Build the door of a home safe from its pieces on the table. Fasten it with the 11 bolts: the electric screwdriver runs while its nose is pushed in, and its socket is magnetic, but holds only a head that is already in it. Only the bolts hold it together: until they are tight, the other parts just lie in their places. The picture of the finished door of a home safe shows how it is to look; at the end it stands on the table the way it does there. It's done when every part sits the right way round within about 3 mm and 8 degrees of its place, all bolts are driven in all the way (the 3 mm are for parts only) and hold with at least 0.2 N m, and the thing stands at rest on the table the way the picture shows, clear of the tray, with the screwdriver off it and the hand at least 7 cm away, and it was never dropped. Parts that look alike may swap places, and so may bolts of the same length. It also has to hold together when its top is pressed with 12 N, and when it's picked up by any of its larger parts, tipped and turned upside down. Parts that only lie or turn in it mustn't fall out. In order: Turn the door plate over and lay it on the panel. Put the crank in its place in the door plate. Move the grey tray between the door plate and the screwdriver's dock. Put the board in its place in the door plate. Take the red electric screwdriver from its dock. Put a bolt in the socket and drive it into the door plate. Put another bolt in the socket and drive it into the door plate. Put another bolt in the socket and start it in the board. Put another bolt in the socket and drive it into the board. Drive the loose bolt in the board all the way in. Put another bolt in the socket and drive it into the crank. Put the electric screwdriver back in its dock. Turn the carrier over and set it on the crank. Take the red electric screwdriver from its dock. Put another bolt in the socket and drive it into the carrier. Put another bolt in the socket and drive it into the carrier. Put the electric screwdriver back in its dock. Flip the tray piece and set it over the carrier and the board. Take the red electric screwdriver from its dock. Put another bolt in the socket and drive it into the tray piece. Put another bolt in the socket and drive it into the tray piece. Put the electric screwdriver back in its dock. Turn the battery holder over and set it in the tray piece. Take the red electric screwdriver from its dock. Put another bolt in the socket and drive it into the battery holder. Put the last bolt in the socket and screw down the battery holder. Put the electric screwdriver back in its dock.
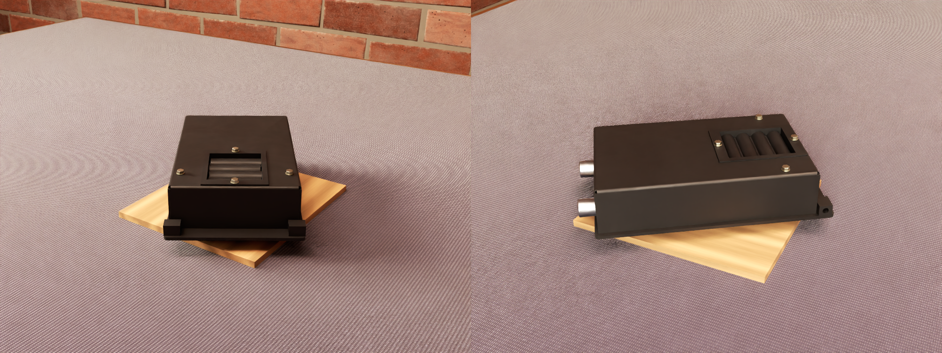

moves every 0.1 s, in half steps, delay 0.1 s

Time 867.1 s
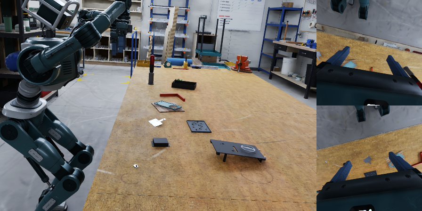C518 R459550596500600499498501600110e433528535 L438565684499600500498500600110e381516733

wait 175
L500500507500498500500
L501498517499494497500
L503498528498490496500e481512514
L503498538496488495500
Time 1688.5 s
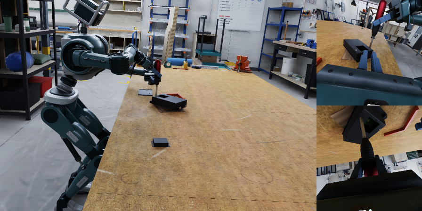C518 R508588652577562514482501598034e461561569 L501606692517504402401499483012e431605789

hold
R500512500
hold
hold
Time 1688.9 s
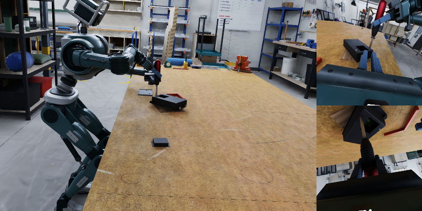C518 R508588652577562514482501598034e461561569 L501606692517504402401499483012e431605789

hold
hold
hold
hold
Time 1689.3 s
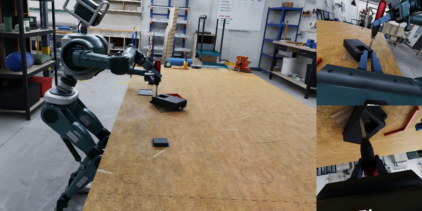C518 R508588652577562514482501598034e461561569 L501606692517504402401499483012e431605789

R498510499
hold
hold
hold
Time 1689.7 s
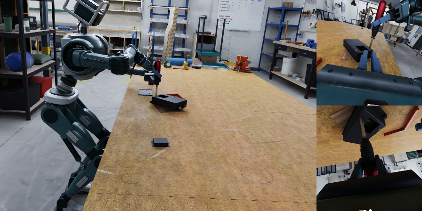C518 R508588652577562514482500598034e460561569 L501606692517504402401499483012e431605789

hold
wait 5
Re502540504
Le500498500
R500512500e500516500
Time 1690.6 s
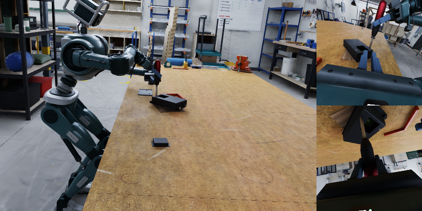C518 R508588652578562514482501598034e461564570 L501606692517504402401499483012e431606789

hold
hold
hold
hold
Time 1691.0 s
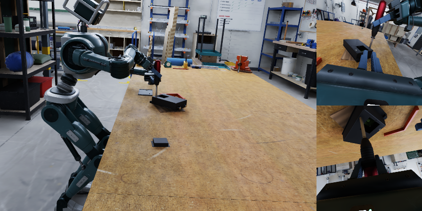C518 R508588652578562514482500598034e461565570 L501606692517504402401499483012e430604789

hold
hold
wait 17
R500510500 L501500503504500498500
R500508500 L499500509510502492500
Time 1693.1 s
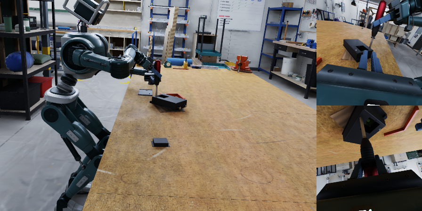C518 R508588652578562514482500598034e461566570 L501606692517504402401499483012e430604789

R500504500 L498500521521504483500
R502500501 L497500534536506471500
R502496501 L496500543546510463500
R500494500 L495502547550514461500
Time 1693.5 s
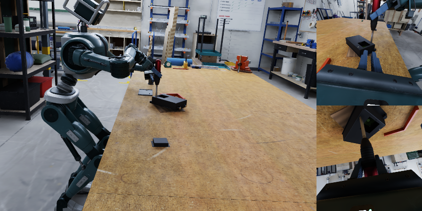C518 R509588652577562514482501598034e461565570 L500606699515526405403522490012e431595795

R500494500 L493500550553520461500
R498490499 L492500555557524458500
R498486499 L493498558558530459500
R500484500 L491498561558536464500
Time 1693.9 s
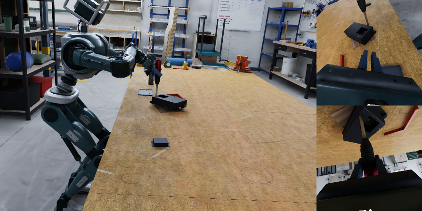C518 R509587652577563514482500598034e461564570 L499606709513554417413547517012e432586798

R503478502 L491498564555540467500
R507464507 L492498562556542470500
R519454515 L494496563555546474500
R533456527 L494494563555550479500
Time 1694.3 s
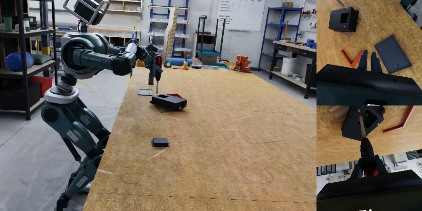C518 R511579654577563514482500598034e463560573 L497605724508585448442547567012e436577798

R552464542 L494494563553552485500
R569474555 L493494558550552490500
R582482564 L492494555545550494500
R583488570 L493492553542546499500
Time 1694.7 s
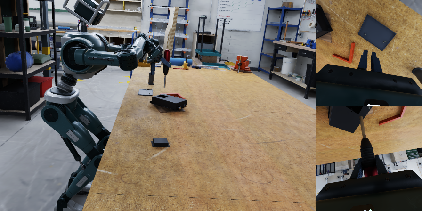C518 R523574663576563514482501598034e468558581 L496603736503597477473523593012e440573797

R582490569 L496492543535538502500e517474492
R580490568 L498494528523526501500e509470497
R576490563 L497496515513514502500
R571488556 L498498506
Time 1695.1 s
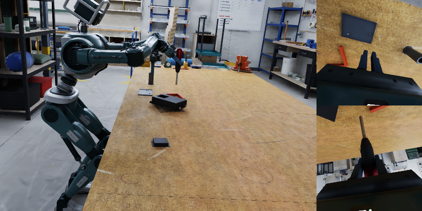C518 R541572678576563514482500598034e475556599 L495602744499600499497501600012e443568795

R558492543
R539492528
R522494517
hold
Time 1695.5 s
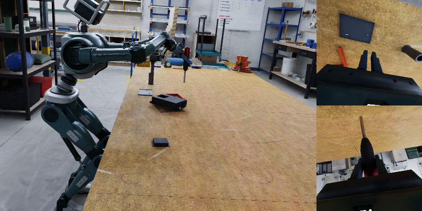C518 R552571687576563514482500598034e477553614 L495602745499600500498500600012e444567795

hold
hold
hold
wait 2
B500500503
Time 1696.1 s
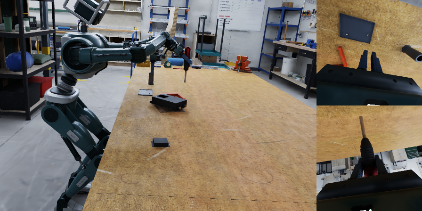C518 R552571687577563514482500598034e477553614 L495602745499600500498500600012e444567795

B500500516
B500500533
B500499546
B500499547
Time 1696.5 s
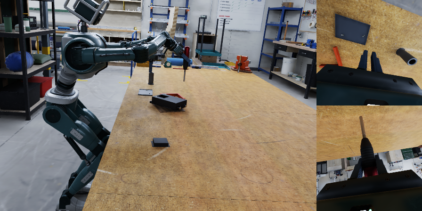C518 R551571698575563519475500597034e480554618 L490602752499600500491500600012e438567798

B500499538
B500500520
B500500513
B500500522
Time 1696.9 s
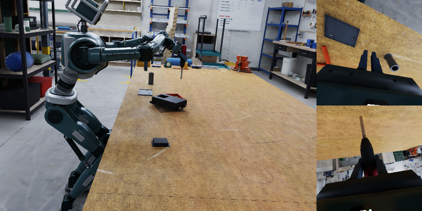C518 R548571714573563526466501594034e486553629 L482602762499600500481500598012e423567803

B500499539
B500499548
B500500544
B500500530
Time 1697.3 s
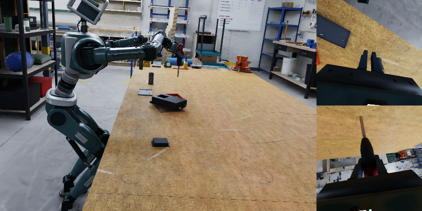C518 R542571734569563535454501589034e491554642 L470602773499600499469500595012e407567806

B500500515
B500499515
B500499530
B500500545
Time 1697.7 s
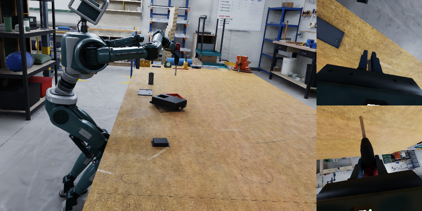C518 R538571744567563540448500586034e493554649 L464602777499600500463500593012e398567807

B500500548
B500500539
B499499522
B499499513
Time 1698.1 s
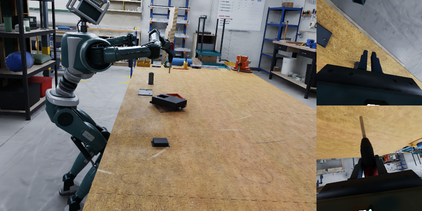C518 R529571760562563547439501579034e495553660 L452602786499600499453500588012e384567807

B500500522
B500500538
B500500547
B500499545
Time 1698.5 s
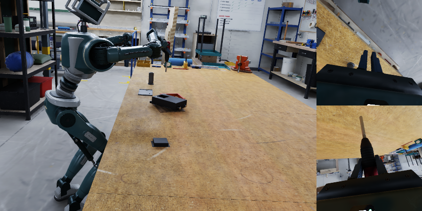C518 R519571774557563553431500572034e496554672 L440602792499600499444500583012e369567806

B500499532
B500500516
B500500514
B500500528
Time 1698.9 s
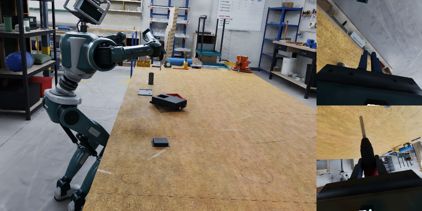C518 R513571782553563557427501568034e496553678 L432602795499600499439500579012e361567804

B499499544
B499499549
B500500541
B500500524
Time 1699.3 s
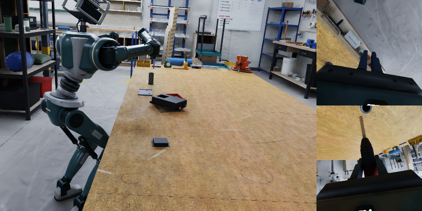C518 R498571797546563563419501558034e495554690 L417602799500600499429500571012e347567800

R503498499
hold
hold
hold
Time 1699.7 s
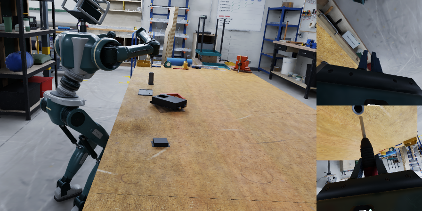C518 R495571800544563564417500556034e494553695 L414602800499600499428500569012e341567798

hold
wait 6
R501500498
R502510497
R505526496
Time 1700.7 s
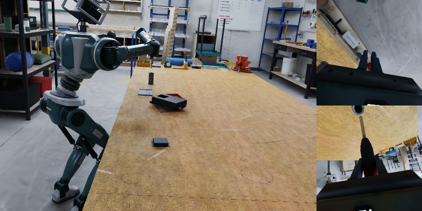C518 R495572800544563564417500556034e495554694 L414602800499600499428500569012e341567799

R504546498
R502560501
R500566500500502500500
R498564499
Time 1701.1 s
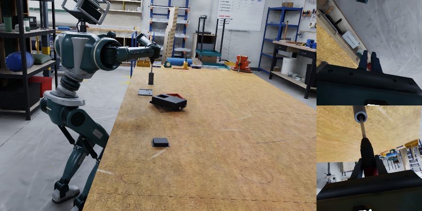C518 R496584800544563564418500557034e496560694 L414602800499600499428500569012e341567799

R497562498
R498556496
R499542497
R501522498
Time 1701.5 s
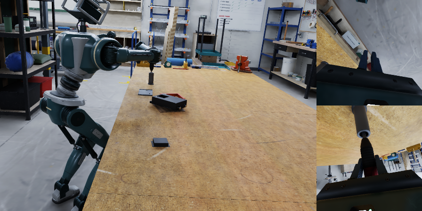C518 R496596799545563564418500557034e496565693 L414602800499600499428500569012e341567799

R501508498
R500500500
hold
hold
hold
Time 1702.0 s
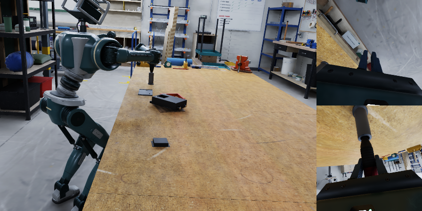C518 R496598799545563564418500557034e496567693 L414602800499600499428500569012e341567799

R500500500
R500502500
R500506500
R500506500
R500508500
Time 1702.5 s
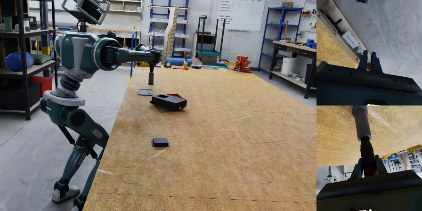C518 R496599799544563564418501557034e496567693 L414602800499600499428500569012e341567799

R498506499500498500500
R498506499
R499508497
R501508498
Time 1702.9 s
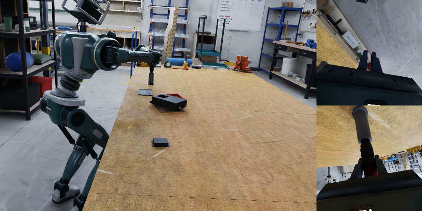C518 R496600799544563564417500556034e496568693 L414602800499600499428500569012e341567799

R502506501
R502506501
R500500500
hold
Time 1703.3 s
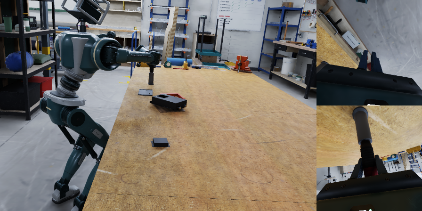C518 R496601799544563564417500556034e496568693 L413602800500600499428500569012e341567798

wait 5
R501500498
hold
R501500498500500500531
hold
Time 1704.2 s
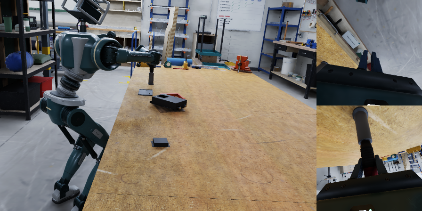C518 R496601799544563564417500556034e496568693 L413602800499600499428500569012e341567799

hold
hold
hold
hold
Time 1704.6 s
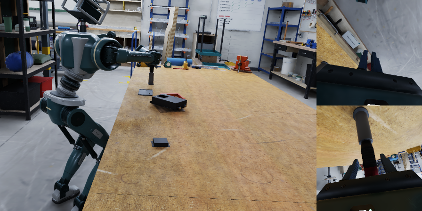C518 R496601799544563564417500556065e496568692 L414602800499600499428500569012e341567799

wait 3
R498498499
R496494495
R492482490
R487470484
R482456476
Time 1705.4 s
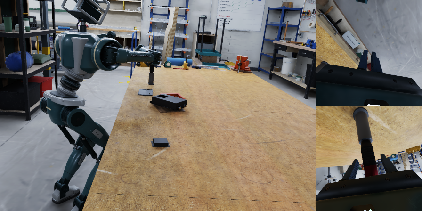C518 R495598798544563564417500556065e497566691 L414602800499600499428500569012e341567799

R481450471
R481450471
R482456476
R488468482
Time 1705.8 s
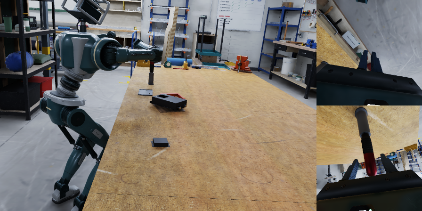C518 R491589792544563565417500556065e499562689 L414602800499600499428500569012e341567799

R492480490
hold
R500498500
R500500500
